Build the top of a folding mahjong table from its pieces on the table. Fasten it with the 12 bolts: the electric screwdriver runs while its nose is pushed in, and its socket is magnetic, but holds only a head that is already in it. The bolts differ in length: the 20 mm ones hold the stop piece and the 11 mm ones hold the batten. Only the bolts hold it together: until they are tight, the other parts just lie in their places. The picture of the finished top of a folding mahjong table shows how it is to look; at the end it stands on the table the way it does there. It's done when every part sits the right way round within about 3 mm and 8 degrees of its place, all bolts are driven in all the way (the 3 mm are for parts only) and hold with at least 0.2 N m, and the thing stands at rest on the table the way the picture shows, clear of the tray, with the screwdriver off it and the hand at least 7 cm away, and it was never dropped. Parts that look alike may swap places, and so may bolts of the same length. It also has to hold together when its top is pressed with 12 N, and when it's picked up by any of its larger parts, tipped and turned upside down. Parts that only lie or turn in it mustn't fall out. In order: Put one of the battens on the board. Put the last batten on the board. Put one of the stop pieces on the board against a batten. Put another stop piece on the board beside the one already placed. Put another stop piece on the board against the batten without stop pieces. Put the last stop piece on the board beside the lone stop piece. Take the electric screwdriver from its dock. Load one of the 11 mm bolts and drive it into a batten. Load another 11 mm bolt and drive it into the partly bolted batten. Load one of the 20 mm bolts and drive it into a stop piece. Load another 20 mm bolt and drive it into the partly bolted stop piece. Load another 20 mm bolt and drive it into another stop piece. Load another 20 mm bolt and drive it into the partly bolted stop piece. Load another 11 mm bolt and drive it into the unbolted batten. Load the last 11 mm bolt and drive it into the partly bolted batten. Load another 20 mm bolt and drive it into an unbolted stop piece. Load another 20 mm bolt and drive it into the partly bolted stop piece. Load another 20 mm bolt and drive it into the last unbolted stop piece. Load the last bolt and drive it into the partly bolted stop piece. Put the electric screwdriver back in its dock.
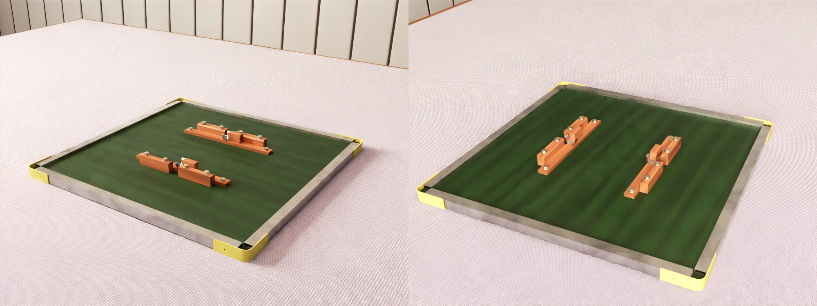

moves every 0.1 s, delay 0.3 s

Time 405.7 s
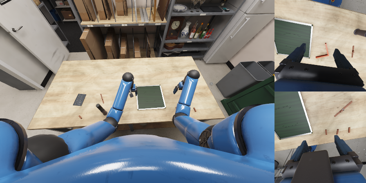C559 R596681356500600500600500505094e568647285 L485681350500600500400500495094e459648279

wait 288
B500496500
B500488500
B500478500
B500468500
R505502500 B500459500
B500454500
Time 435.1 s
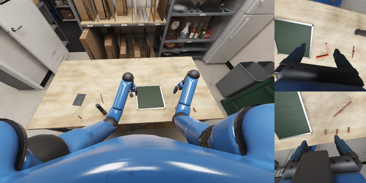C559 R597681356501600500600499505094e570647285 L486681350500600500400500495094e461648279

B500451500
B500451500
B500453500
B500457500
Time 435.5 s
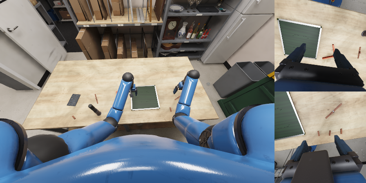C559 R596681356501600500600499505094e568647285 L485681350500600500400500495094e459648279

B500463501
B500471500
B500480500
B500491500
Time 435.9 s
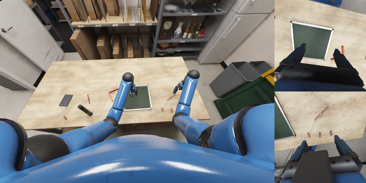C559 R596682356500600500600500505094e568647285 L485681350499600500400499495094e459648279

hold
hold
hold
hold
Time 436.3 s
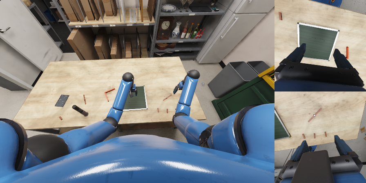C559 R596682356500600500600500505094e567647285 L485681350499600500400499495094e457648279

hold
hold
hold
hold
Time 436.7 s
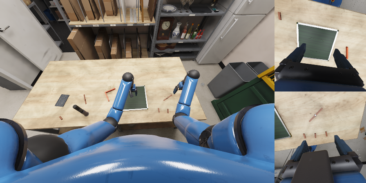C559 R597681356501600500600499505094e569647285 L486681350500600500400500495094e460648279

hold
hold
hold
R501501500 L501501500
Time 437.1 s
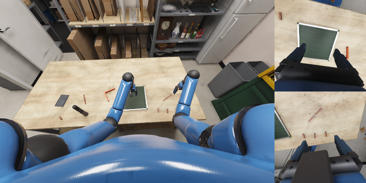C559 R596682356500600500600500505094e568647285 L485681350499600500400499495094e459648279

R501505500e500505500 L501504500e500505500
R500510500e500511500 L500510500e500511500
R499515500e500517500 L499515500e500517500
R499520500e500521500 L499520500e500521500
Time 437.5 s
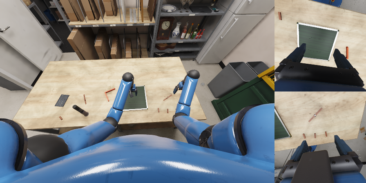C559 R597681356501600500600499505094e568647285 L485681350500600500400500495094e459648279

R500524500e500525500 L500525500e500525500
R501528500e500529500 L501528500e500529500
R501531500e500534501 L501531499e500534501
R500533499e501539501 L500533499e500539501
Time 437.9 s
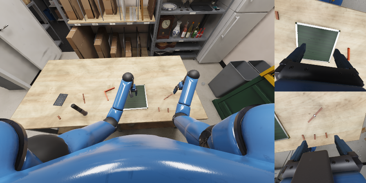C559 R596682356500600500600500505094e568647285 L485681350500600500400500495094e459648279

R499534499e501544502 L499534500e501544503
R500534500e502549504 L499534500e502549505
R500533500e502553506 L500533500e502553506
R500531500e503556507 L501531500e503556507
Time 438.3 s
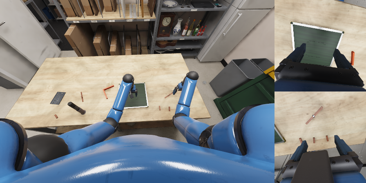C559 R596686356500600500600500505094e568648284 L485685350500600500400500495094e459648278

R500528500e503558508 L501527500e503558508
R500524500e504557509 L500524500e503557509
R500519500e504555510 L500520500e503555510
R500515500e504550510 L500515500e503551510
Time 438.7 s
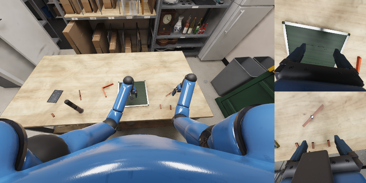C559 R597691356501600500600499505094e567648283 L485691350500600500400500495094e458649277

R500509501e504543510 L500509500e503544510
Re504534509 Le503534509
R500500500e503525507 L500500501e503525508
Re502516505 Le502516506
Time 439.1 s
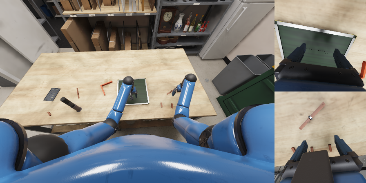C559 R596690356501600500600499505094e567648283 L485690350500600500400500495094e458649277

hold
hold
hold
hold
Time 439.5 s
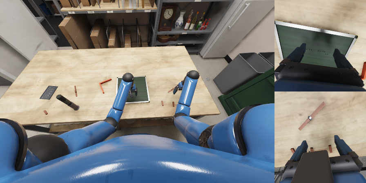C559 R596682356501600500600499505094e568647285 L485681350500600500400500495094e459648279

hold
hold
hold
hold
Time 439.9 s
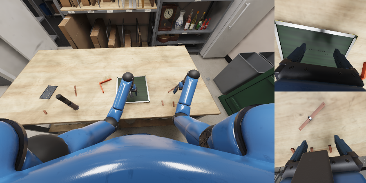C559 R596681356501600500600499505094e568647285 L485681350500600500400500495094e459648279

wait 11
L500500500500500500460
L496499501501500500460
L491498502502499499460
L481498504504497499500
L471498508506496499460
L462496511507495498460
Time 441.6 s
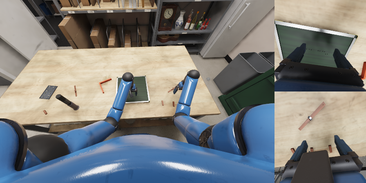C559 R596681356500600500600500505094e568647285 L485681351500600501400500495094e459648279

L455495512508493498461
L452494512508493500500
L451494512508494501500
L452495512508494501500
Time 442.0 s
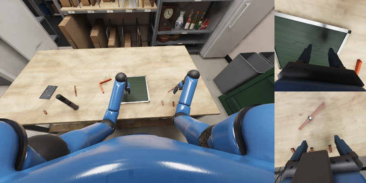C559 R596681356500600500600500505094e568647285 L473680354502600509401503489048e454649276

L452494512507493501500
L451494512506493502500
L451495513506494502500
L451498512504495503500
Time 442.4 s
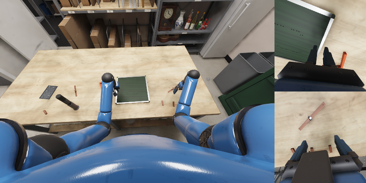C559 R596681356500600500600500505094e568647285 L451677359501598521402505480023e447651273

L451500511503495503500
L452503511502495502500
L453506511500495502500
L453507511499495502500
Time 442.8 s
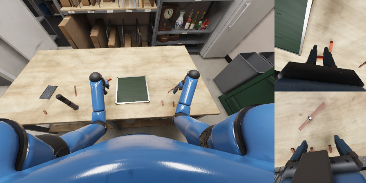C559 R596681356500600500600500505094e568647285 L432676364497596528404505472023e442650275

L453508510498496502500
L453509509498497502500
L453509509497497501500
L453509510496497500500
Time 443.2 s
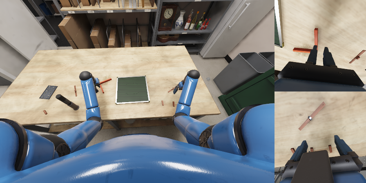C559 R596681356500600500600500505094e568647285 L410678369492595529406503465023e435647281

L453508509495498500500
R500500500 L465506506493499498500
L481503502492499496500
L491502500491499496500
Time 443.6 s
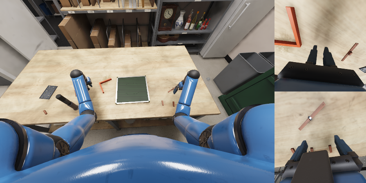C559 R596681356500600500600500505094e568647285 L386682374489597523408500460023e425641290

L493501500491500496500
L493501500491500495500
L493501500491500495500
L492501500491500495500
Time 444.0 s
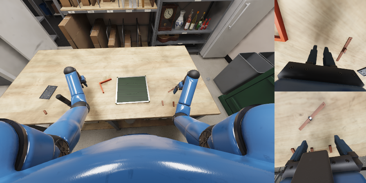C559 R597681356501600500600499505094e568647285 L376685376493599513409499459023e417631299

L492501500492500496500
L491501501498500500500
L489501503505500503500
L492501502506500503500
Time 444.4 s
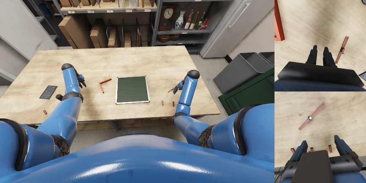C559 R597681356500600500600500505094e568647285 L372685376501600499409500459023e410617309

hold
hold
hold
hold
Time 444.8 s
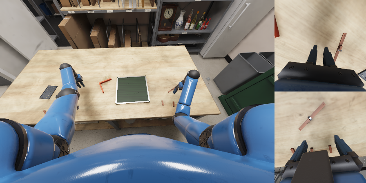C559 R596681356500600500600500505094e568647285 L368686377500600499409500459023e407615309

hold
hold
hold
hold
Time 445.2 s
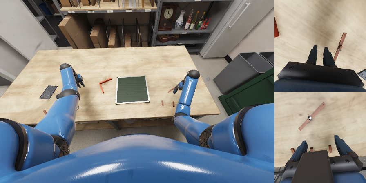C559 R596681356500600500600500505094e568647285 L368686377500600500409500459023e408615309

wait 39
L499500499500499500495
L497500497
L493501493
L484502487499500500505
L477503483499500499500
L474504481
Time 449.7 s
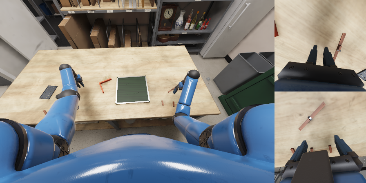C559 R596681356500600500600500505094e568647285 L367686376500600500409500458023e407616309

L475506480500500500500
L482507484
L489508490
L495508496501500501500
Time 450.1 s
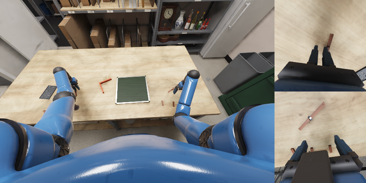C559 R596681356500600500600500505094e568647285 L358688369501600499409500458018e403615306

L499507499
L500506500
L499503501
hold
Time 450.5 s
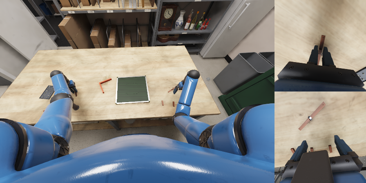C559 R596681356500600500600500505094e568647285 L353692364500600500409500458018e400616303

hold
L501500500500500500481
hold
hold
hold
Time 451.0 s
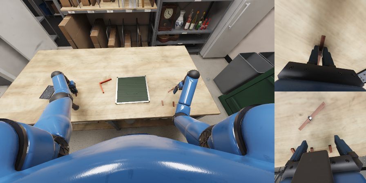C559 R597681356500600500600500505094e568647285 L352693365500600500409500458018e400615304

hold
hold
hold
hold
hold
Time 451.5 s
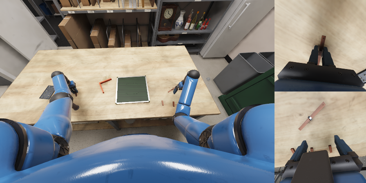C559 R597681356500600500600500505094e568647285 L353693365500600500409500458012e400615304

hold
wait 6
L500497499
L500494499
L503491499497499498500
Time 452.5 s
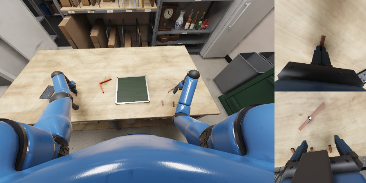C559 R596681356500600500600500505094e568647285 L353693365500600500409500458007e400615304

L509486498493497495500
L511487500496497497500
L510493501503497502500
L510496501508497505500
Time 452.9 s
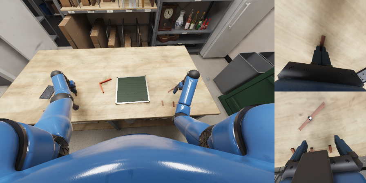C559 R597681356500600500600500505094e568647285 L353691364501600498410500457007e400615304

L509496501509497506500
L509497501509497506500
L509497502509497506500
L508497502509497506500
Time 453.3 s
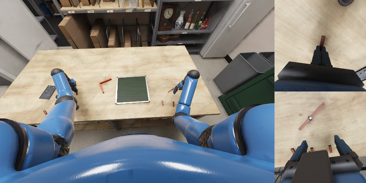C559 R596681356500600500600500505094e568647285 L358687365500600500412500453007e404622300

L513496502509496505500
L529494502509491502500
L543493502508488500500
L548493502507488498500
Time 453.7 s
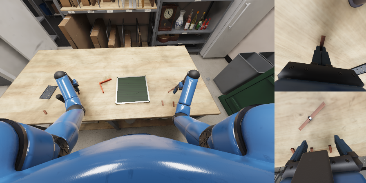C559 R596681356500600500600500505094e568647285 L361685366490599514414499449007e412634292

L549493502507488497500
L549493501506488495500
L548493500505488494500
L549493501505489494500
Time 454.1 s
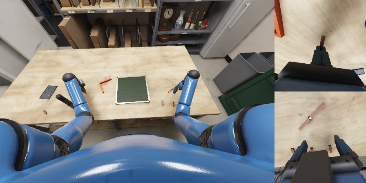C559 R596681356501600500600499505094e568647285 L378683367486596524423505436007e424643284

L550494501504490494500
L550494501503490493500
L550494501503490492500
L550497500501490492500
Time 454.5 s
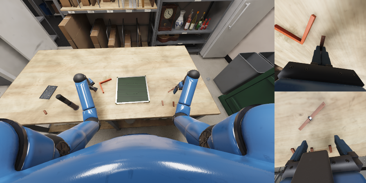C559 R597681356501600500600499505094e568647285 L400679367488594530437516424007e434648278

L549500500500491492500
L550502499498491492500
L550503499497491493500
L549505500496490493500
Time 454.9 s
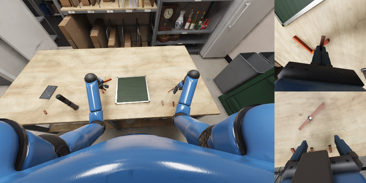C559 R596681356501600500600499505094e568647285 L423677367493594533452525416007e440650275

L549506499495490493500
L549505498494491494500
L549503499494491495500
L549504499493490496500
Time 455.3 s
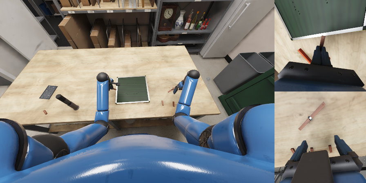C559 R596681356501600500600499505094e568647285 L445679367498596528469526409007e446650276

L549505499492489497500
L549505498491489498500
L547505498491490499500
L541506498492491500500
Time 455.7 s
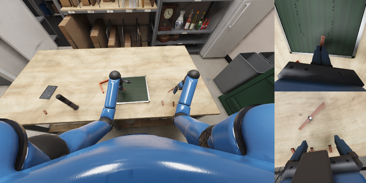C559 R596681356501600500600499505094e568647285 L467681367502598519485519403007e453648281

L533507498493492501500
L522507498495494501500
L512507499497497500500
L505506500
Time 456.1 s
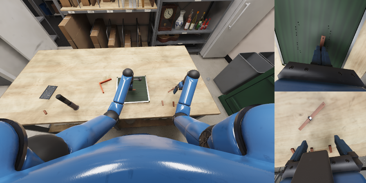C559 R596681356501600500600499505094e568647285 L488684366500600506501506400007e461642289

L501503500
L500501499500500500500
hold
hold
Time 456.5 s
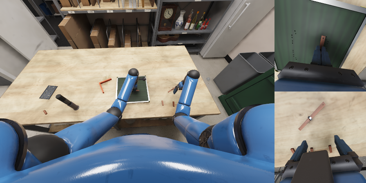C559 R596681356500600500600500505094e568647285 L494687365499600500507500400007e465640292

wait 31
L500501498
L500503495
L501504494
L501504494
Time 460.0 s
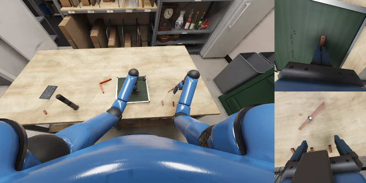C559 R596681356500600500600500505094e568647285 L494687365499600500507500400007e465640292

L500505496
L500505498
L500504500
L500503500
